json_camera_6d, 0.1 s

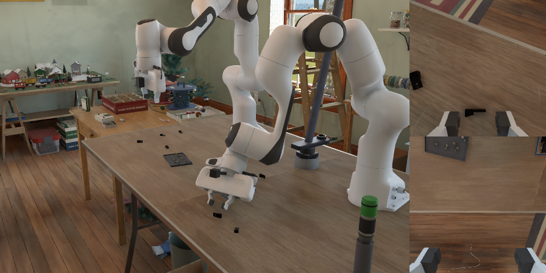R -206 -149 1545, 1 95 30, 53 25 -81, 80. L 43 215 1302, -37 86 -35, -84 -15 51, 38. Camera 635, -2 -96 -30
{"right": {"position": [-0.206, -0.149, 1.545], "rotation": [0.850, -0.169, 0.500, 0.527, 0.246, -0.813], "gripper": 0.080}, "left": {"position": [0.043, 0.215, 1.302], "rotation": [-0.387, -0.488, -0.783, -0.844, -0.155, 0.513], "gripper": 0.038}}

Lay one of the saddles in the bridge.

{"right": {"position": [-0.206, -0.149, 1.545], "rotation": [0.850, -0.169, 0.500, 0.527, 0.246, -0.813], "gripper": 0.080}, "left": {"position": [0.043, 0.224, 1.305], "rotation": [-0.398, -0.492, -0.774, -0.839, -0.145, 0.524], "gripper": 0.038}}
